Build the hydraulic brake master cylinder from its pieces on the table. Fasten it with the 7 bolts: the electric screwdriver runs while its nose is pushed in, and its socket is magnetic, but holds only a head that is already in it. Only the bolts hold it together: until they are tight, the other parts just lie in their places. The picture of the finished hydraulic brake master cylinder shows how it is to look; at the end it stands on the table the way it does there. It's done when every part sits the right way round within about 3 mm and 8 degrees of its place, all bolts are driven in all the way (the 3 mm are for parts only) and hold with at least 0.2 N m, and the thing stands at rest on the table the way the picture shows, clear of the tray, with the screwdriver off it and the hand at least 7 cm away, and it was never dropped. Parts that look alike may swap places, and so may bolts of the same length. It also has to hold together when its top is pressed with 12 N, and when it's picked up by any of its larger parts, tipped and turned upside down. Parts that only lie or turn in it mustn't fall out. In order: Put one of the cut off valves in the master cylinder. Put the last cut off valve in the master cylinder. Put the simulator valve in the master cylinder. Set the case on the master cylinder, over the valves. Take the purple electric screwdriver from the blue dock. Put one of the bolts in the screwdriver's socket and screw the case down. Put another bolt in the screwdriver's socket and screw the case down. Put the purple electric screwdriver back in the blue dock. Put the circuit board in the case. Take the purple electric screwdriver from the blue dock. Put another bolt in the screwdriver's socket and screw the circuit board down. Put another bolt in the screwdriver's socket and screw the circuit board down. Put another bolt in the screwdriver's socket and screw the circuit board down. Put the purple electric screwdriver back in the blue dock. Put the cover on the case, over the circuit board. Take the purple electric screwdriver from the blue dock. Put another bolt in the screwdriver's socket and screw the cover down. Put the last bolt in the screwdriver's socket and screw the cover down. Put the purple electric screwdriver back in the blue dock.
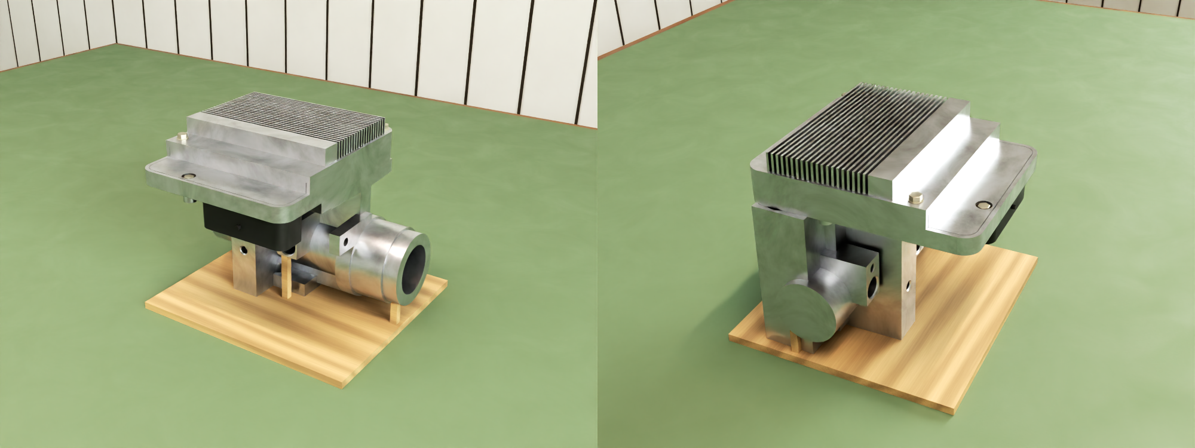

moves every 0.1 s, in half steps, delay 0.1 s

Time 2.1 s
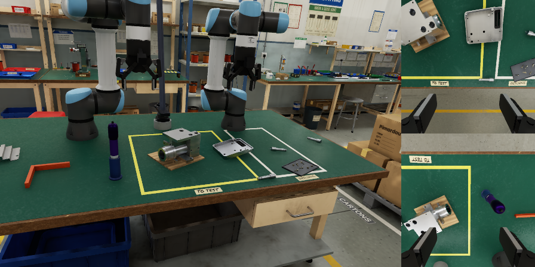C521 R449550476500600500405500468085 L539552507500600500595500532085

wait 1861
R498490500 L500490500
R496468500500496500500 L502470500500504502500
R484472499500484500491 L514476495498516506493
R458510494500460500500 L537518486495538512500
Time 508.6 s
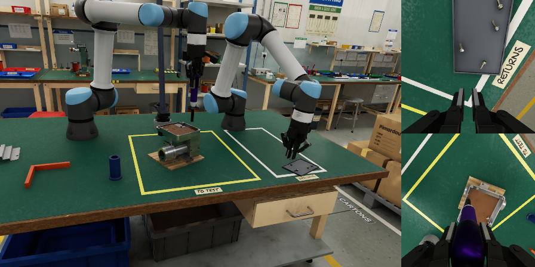C521 R495554532501600501455501411034 L601618504494600501562505422011

L520540497496520492500
L506526498498508496500
L500508500
hold
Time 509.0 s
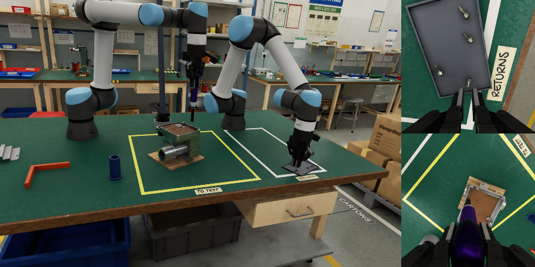C521 R495554532501600501455501411034 L607625504499600500545501411011

hold
hold
hold
hold
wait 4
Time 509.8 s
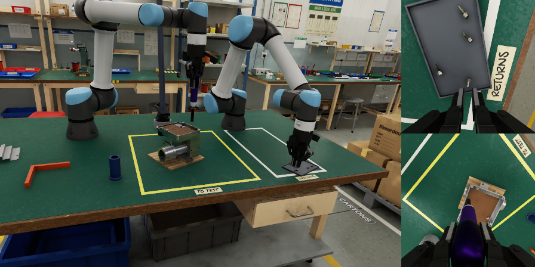C521 R495554532501600501455501411034 L606625503500600500545500411011

hold
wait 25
R500500500
R500508500
R500518500
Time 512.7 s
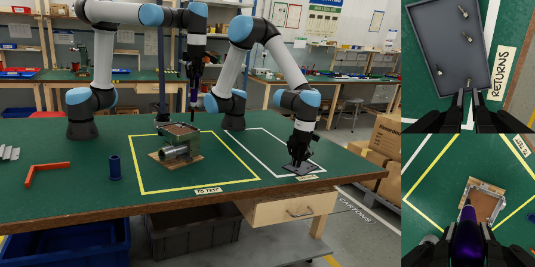C521 R495554532501600501455501411034 L606625503500600500545500411011

R500522502
R500518502
R502510502
hold
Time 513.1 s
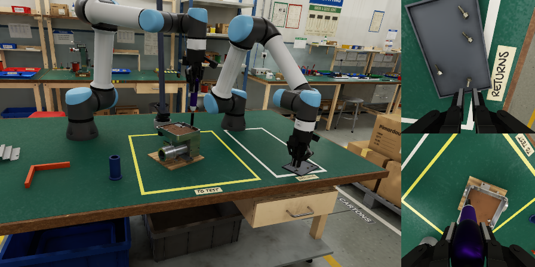C521 R495559533501600501455501411034 L606625504500600500545500411011

hold
hold
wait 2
R498498498
hold
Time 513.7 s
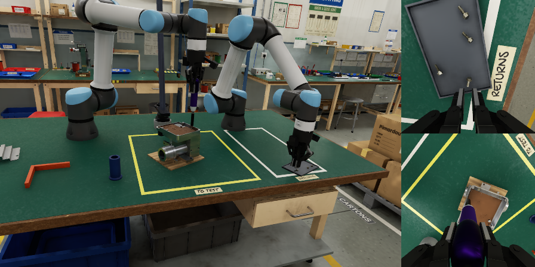C521 R495559533501600501455501411034 L606625503500600500545500411011

R498498500
hold
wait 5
R500500500
R500502500
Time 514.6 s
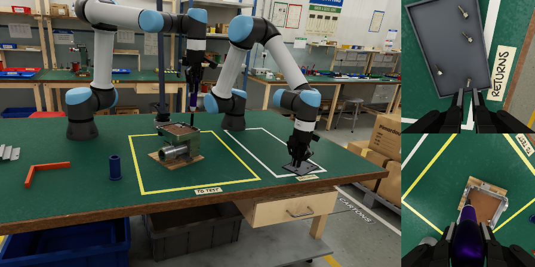C521 R495559533501600501455501411034 L606625504500600500545500411011

R500506502
R500506502
R500498500
hold
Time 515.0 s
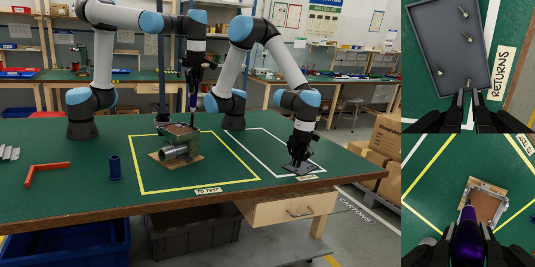C521 R495560533501600500455501411034 L606625503500600500545500411011

hold
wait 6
R500500498
R502500498
R502502500
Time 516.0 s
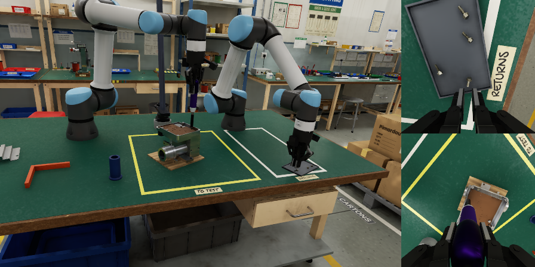C521 R495560533501600501455501411034 L606625504500600500545500411011

hold
R500500502
R500500502
R498502502
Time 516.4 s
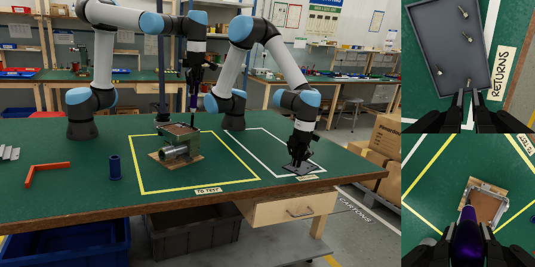C521 R495561533501600500455501411034 L606625504500600500545500411011

R496502500
R498500498
R500500496
R502502496500500502500
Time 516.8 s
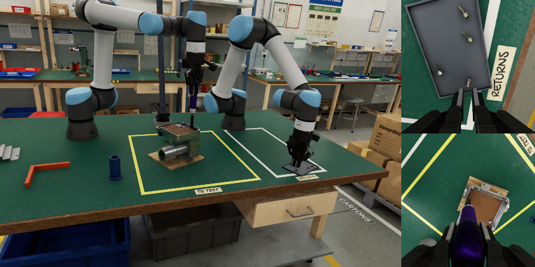C521 R495561533501600501455501411034 L606625504500600500545500411011

hold
R500500500
R500500502
R500500502
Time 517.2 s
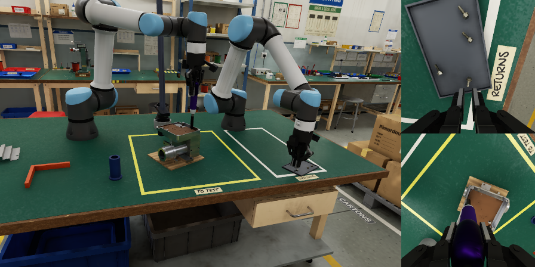C521 R495562532501600501455501411034 L606625503500600500545500411011

hold
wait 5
R500502500
R500506500
R500508500
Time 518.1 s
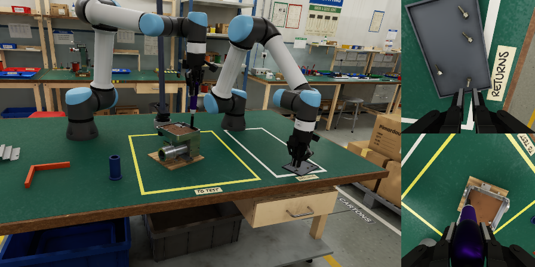C521 R495562533501600501455501411034 L606625504500600500545500411011

R500508500
R500508500
R500508500
R500508500
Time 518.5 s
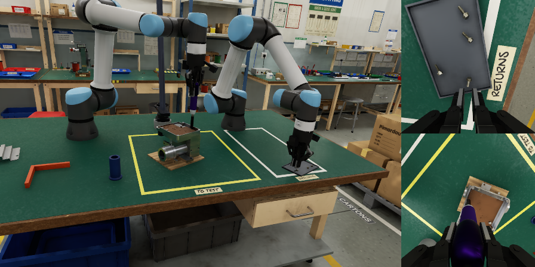C521 R495563533501600501455501410034 L606625504500600500545500411011

R498508500
R498508500
R500508500
R500510500
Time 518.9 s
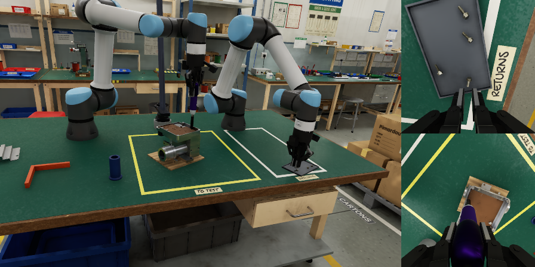C521 R495563533501600501455501410034 L606625504500600500545500411011

hold
hold
hold
R500510500
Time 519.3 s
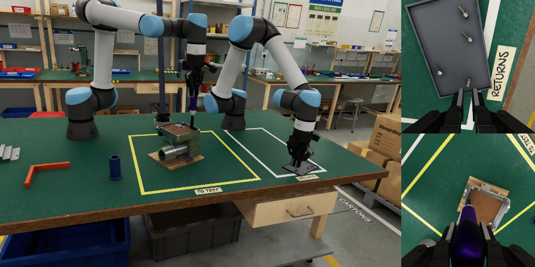C521 R495563533501600501455501410034 L606625503500600500545500411011

hold
hold
hold
hold
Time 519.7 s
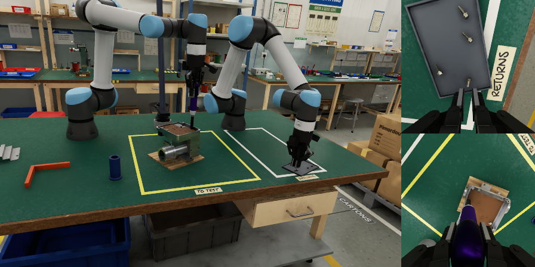C521 R495563533501600501455501410034 L606625504500600500545500411011

R500510500
hold
hold
hold
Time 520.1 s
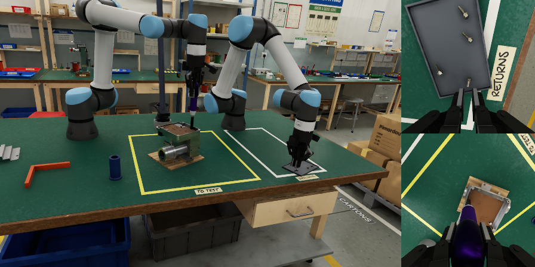C521 R495564533501600501455501410034 L606625503500600500545500411011

hold
hold
R500510500
hold
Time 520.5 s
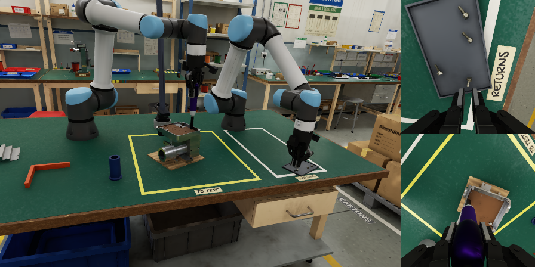C521 R495564533501600501455501410034 L606625504500600500545500411011

hold
hold
hold
R498510500
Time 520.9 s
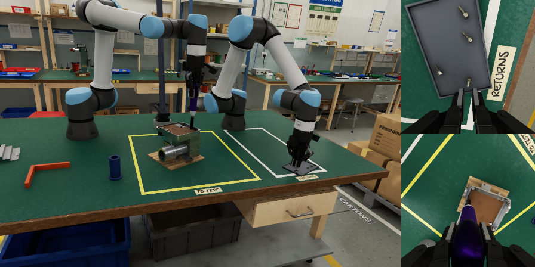C521 R495564533501600501455501410034 L606625504500600500545500411011

hold
R500508500
hold
hold
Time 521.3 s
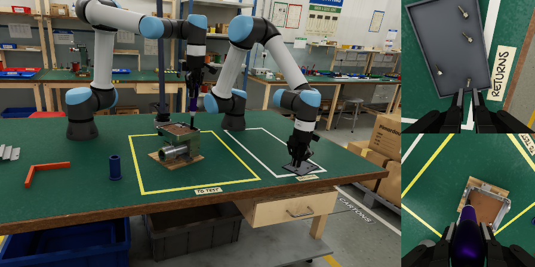C521 R495564533501600500455501410034 L606625504500600500545500411011

hold
hold
hold
hold
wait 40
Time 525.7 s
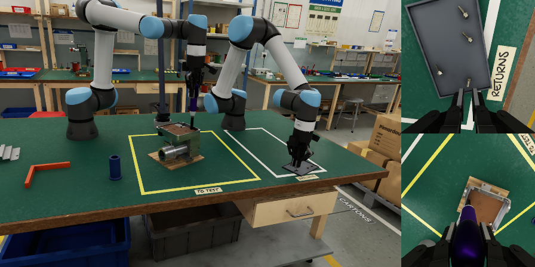C521 R495564533501600500455501410034 L606625504500600500545500411011

hold
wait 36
L502500500500502500505
L508506504500510500500
L518514507500518500500
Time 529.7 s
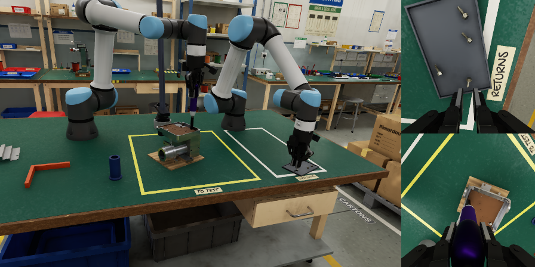C521 R495564533501600500455501410034 L607625504500600500544500410016

L518518507500520500500
L516516505500518500500
L510514503
L504512500
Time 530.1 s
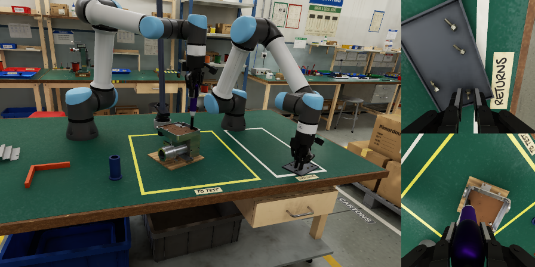C521 R495564533501600500455501411034 L610629505500600500531500405016

L498508500500500500503
hold
L500500500500500500494
L502500500500500500489
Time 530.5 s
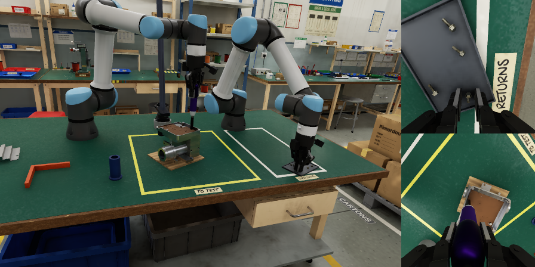C521 R495564533501600500455501410034 L610630505500600500531500405019

hold
L500500500
hold
L500500500500500500497
L506498500500500500506
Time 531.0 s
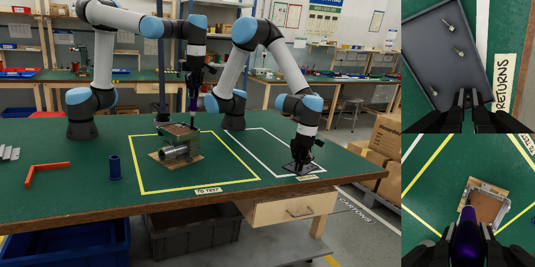C521 R495564533501600500455501410034 L610630505500600500531500405009

L512496501
L516500503
L514504503500500500514
L508504502500500500503
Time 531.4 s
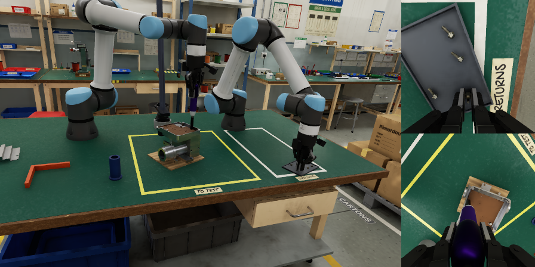C521 R495564533501600500455501410034 L613630505500600500531500405008

hold
hold
hold
hold
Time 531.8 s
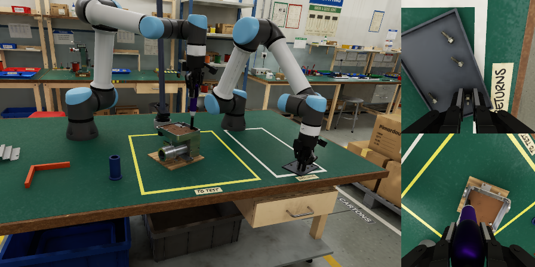C521 R495564533501600500455501411034 L614630506500600500531500405012

hold
L494500498
L486500495
L482500493
L482500493
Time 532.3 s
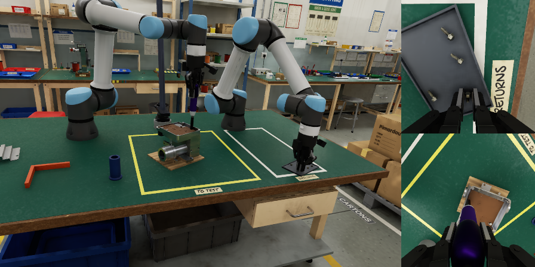C521 R495564533501600500455501411034 L612630505500600500531500405012

L488500495
hold
hold
hold
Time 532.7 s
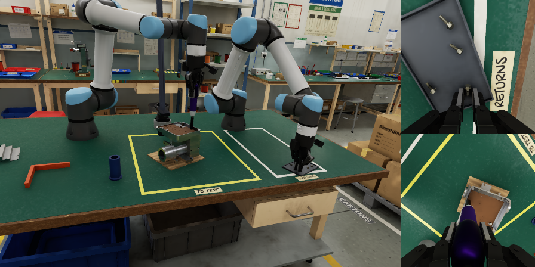C521 R495564533501600500455501411034 L610630504500600500531500405012

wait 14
L498500500
L496500500500502500500
L496500502500502500496
hold
L498500500
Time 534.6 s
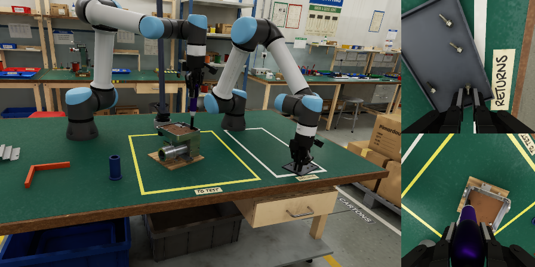C521 R495564533501600500455501410034 L609630504500600500530500405012

hold
L500500500
L504500500
L506500502
